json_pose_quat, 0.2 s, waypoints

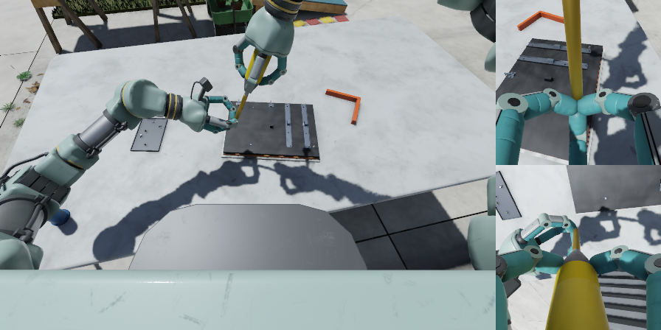R 507 -7 1033, -6 31 -95, -70 -69 -18, 28, tips 0 -24 131, 19 10 132, -18 9 132. L 502 34 915, 16 -87 -47, -84 -37 40, 0, tips 0 7 133, 6 -5 133, -6 -4 133. Base. Head 0 59. Camera 95 1 1357, 52 0 -86, 0 -100 0
{"right": {"position": [0.507, -0.007, 1.033], "rotation": [0.134, -0.916, 0.368, 0.086], "gripper": 0.028, "thumb": [0.000, -0.024, 0.131], "index": [0.019, 0.010, 0.132], "middle": [-0.018, 0.009, 0.132]}, "left": {"position": [0.502, 0.034, 0.915], "rotation": [0.413, 0.768, -0.379, 0.308], "gripper": 0.000, "thumb": [0.000, 0.007, 0.133], "index": [0.006, -0.005, 0.133], "middle": [-0.006, -0.004, 0.133]}, "base": [0.000, 0.000, 0.000], "head": [0.001, 1.021]}

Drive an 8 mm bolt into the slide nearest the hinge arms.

{"right": {"position": [0.507, -0.008, 1.034], "rotation": [0.146, -0.964, 0.212, 0.061], "gripper": 0.013, "thumb": [-0.001, -0.003, 0.116], "index": [-0.005, -0.005, 0.110], "middle": [0.007, -0.006, 0.110]}, "left": {"position": [0.501, 0.034, 0.916], "thumb": [0.000, 0.003, 0.131], "index": [0.002, -0.001, 0.129], "middle": [-0.001, 0.000, 0.129]}, "head": [0.002, 1.021]}
